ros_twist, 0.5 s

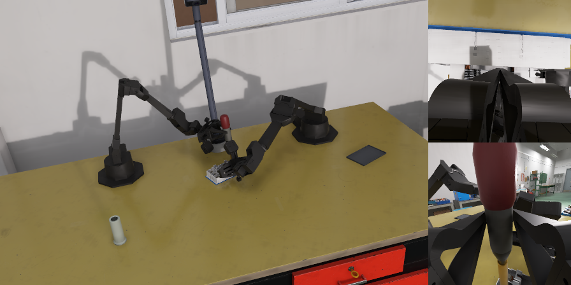R 204 8 189, 67 73 11, 74 -67 0, 31. L 251 -30 39, -83 -33 -46, 37 -93 1, 0. Camera 1875 -343 1095, -86 15 -49, 23 97 -10

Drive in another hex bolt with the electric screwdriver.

right_twist: {linear: {x: -0.005, y: 0.005, z: -0.019}, angular: {x: -0.02, y: -0.01, z: 0.00}}
right_gripper: {position: 0.021}
left_twist: {linear: {x: 0.000, y: 0.000, z: 0.000}, angular: {x: 0.00, y: 0.00, z: 0.00}}
left_gripper: {position: 0.000}
